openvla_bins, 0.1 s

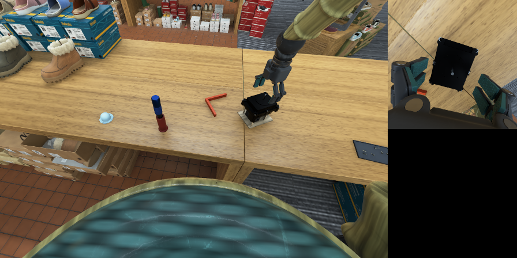R 325 -162 724, 0 59 81, 37 75 -55, 104. Base. Camera 653, 0 -59 -81

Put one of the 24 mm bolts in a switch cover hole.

128 126 125 128 128 128 146 128 128 128
